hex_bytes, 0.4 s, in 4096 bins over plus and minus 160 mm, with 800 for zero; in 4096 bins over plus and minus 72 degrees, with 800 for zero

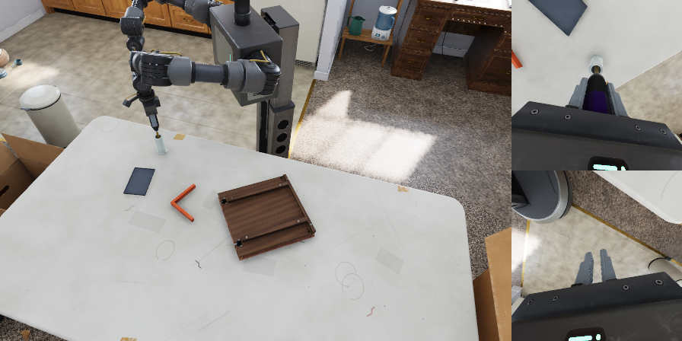R -543 999 1440, 1 100 0, -92 1 -39, 14. L -439 975 1109, -1 100 -1, -39 1 92, 33. Base. Camera 1166, 1 76 65, 100 -1 0

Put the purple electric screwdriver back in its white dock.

800800800800800800DEB7FF80A95F800800800FF5800800800
